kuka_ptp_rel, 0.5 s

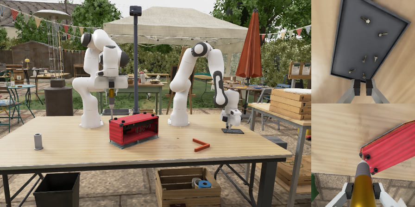R joints -7 -23 31 141 14 61 -171, 442 -172 1079, -2 0 -100, -11 99 0, 34. L joints -51 17 -1 153 15 14 33, 294 685 800, 2 -7 -100, 99 17 1, 10. Camera 1767 -81 1281, -97 14 -19, 13 99 2

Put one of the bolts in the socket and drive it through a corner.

R: PTP_REL {A1 -0.05, A2 0.31, A3 0.10, A4 -0.03, A5 -0.10, A6 -0.27, A7 0.10}
R: GRIP(23.7)
L: PTP_REL {A1 -0.66, A2 2.83, A3 1.11, A4 -0.74, A5 1.21, A6 -2.12, A7 -0.88}
L: GRIP(19.2)
